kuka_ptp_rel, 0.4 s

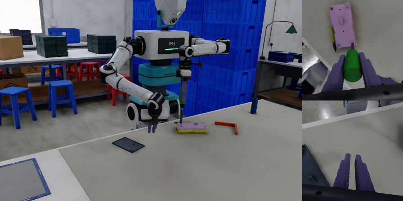R joints 57 50 -75 78 -81 96 -128, 365 -281 821, -51 25 -83, 44 90 1, 12. L joints 92 -1 -92 89 -87 88 -30, 377 -85 975, -1 0 -100, 87 -50 0, 32. Torso joints 409. Base. Camera 1428 -1003 1401, -79 53 -31, 55 83 3

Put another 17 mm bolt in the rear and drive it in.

R: PTP_REL {A1 1.51, A2 9.40, A3 -4.89, A4 15.57, A5 -15.12, A6 -9.35, A7 -14.44}
L: PTP_REL {A1 0.02, A2 -0.01, A3 0.02, A4 -0.05, A5 0.03, A6 0.03, A7 -0.04}
L: GRIP(0.0)
